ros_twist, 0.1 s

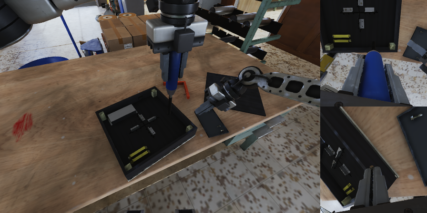R 466 -165 853, 1 61 -79, -3 -79 -61, 2. L 410 -37 1072, -1 1 -100, 34 -94 -1, 31. Base. Head -1 48. Camera 119 -1 1273, 67 -1 -75, -1 -100 0

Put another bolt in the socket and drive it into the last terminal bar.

right_twist: {linear: {x: -0.032, y: 0.070, z: 0.014}, angular: {x: 0.52, y: -0.79, z: 0.80}}
right_gripper: {position: 0.000}
left_twist: {linear: {x: 0.023, y: -0.021, z: -0.002}, angular: {x: 0.00, y: 0.00, z: 0.00}}
left_gripper: {position: 0.000}
cmd_vel: {linear: {x: 0.000, y: 0.000}, angular: {z: 0.00}}
head: {pan: 0.00, tilt: 0.00}
